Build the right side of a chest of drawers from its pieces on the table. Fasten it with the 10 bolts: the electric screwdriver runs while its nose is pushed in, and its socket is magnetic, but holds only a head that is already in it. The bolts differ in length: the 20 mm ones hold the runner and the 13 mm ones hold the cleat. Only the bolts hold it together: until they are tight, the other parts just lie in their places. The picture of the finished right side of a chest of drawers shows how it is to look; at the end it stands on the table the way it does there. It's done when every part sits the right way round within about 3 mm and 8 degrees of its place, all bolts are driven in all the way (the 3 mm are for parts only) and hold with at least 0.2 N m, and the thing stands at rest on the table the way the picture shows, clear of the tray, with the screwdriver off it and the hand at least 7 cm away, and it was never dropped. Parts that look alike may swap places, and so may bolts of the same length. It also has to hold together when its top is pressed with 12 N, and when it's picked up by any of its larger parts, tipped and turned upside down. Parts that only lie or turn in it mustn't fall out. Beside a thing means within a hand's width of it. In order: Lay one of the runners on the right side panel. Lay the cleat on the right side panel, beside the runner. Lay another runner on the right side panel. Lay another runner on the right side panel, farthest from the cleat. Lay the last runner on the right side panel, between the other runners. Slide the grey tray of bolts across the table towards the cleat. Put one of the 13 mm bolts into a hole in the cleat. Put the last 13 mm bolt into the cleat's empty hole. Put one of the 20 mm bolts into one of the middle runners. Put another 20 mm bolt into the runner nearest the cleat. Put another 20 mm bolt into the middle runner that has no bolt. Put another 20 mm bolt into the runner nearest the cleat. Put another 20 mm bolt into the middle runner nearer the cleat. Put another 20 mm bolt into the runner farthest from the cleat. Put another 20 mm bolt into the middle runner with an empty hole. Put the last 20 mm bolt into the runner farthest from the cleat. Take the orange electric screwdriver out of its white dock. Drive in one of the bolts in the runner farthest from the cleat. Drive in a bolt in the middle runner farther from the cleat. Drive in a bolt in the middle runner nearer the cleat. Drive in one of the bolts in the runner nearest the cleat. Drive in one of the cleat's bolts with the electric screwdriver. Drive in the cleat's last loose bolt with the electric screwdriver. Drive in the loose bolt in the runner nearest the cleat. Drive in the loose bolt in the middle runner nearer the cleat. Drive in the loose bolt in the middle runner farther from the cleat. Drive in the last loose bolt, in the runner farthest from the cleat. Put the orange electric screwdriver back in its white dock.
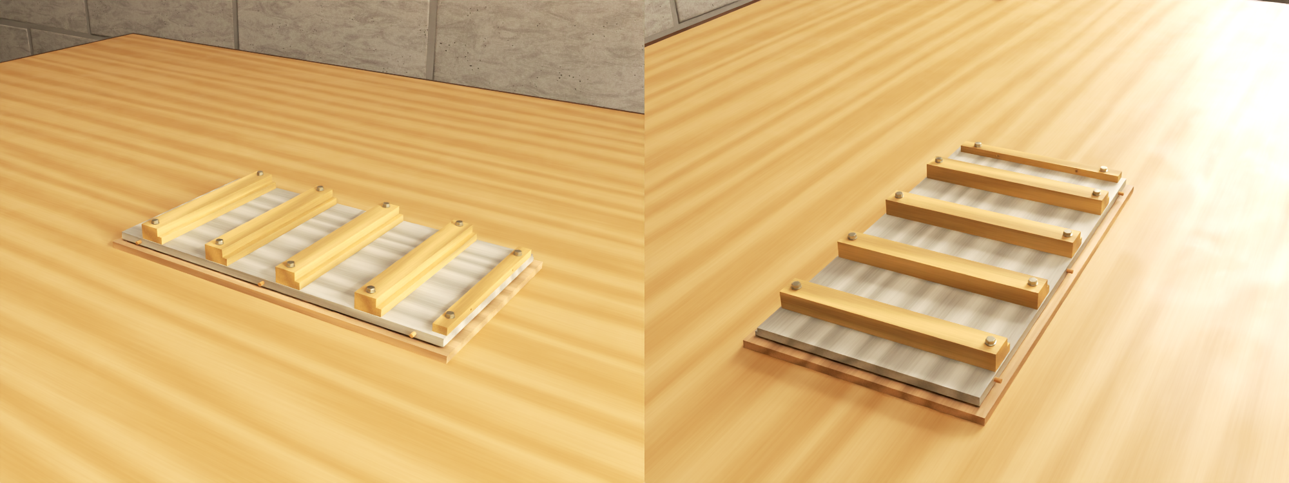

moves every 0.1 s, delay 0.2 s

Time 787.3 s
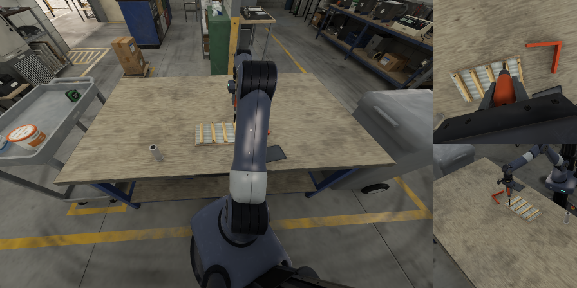C553 R528630417500600497599500511034e523552337

hold
hold
hold
hold
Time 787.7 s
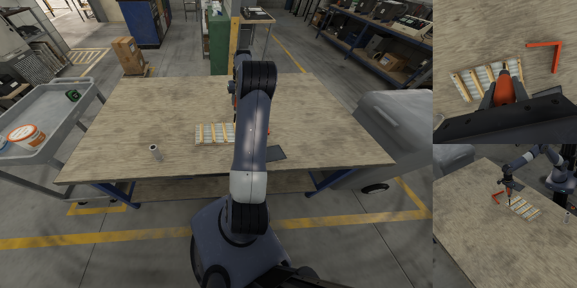C553 R528630417501600497599500511034e523552337

hold
hold
R500505499
hold
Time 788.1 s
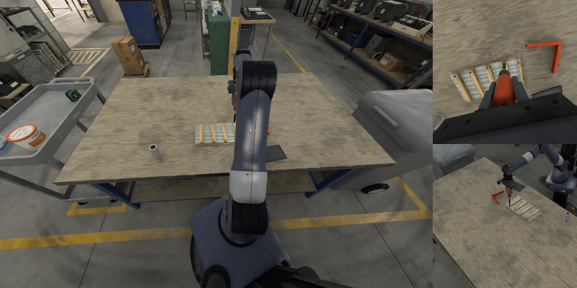C553 R528630417501600497599500511034e523552337

hold
hold
hold
hold
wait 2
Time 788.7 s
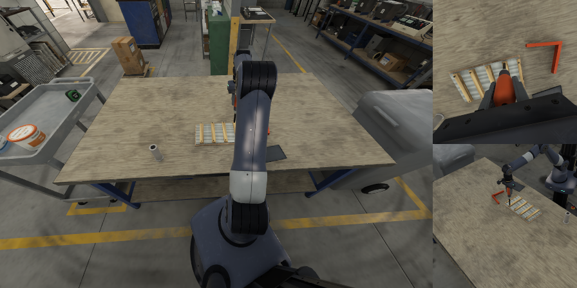C553 R528630417501600497599500511034e523552337

hold
hold
R497503499500500499500
R492502499500500495500
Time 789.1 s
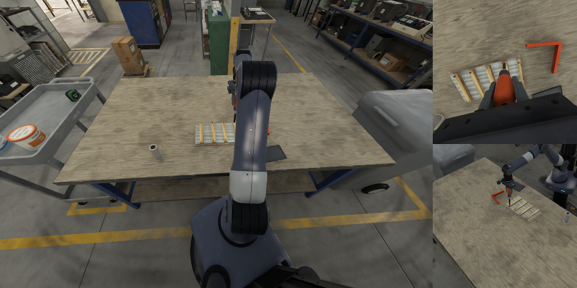C553 R528630417501600497599500511034e523552337

R485502499500500490500
R479503498501501486500
R477505498501500483500
R477507499501500483500
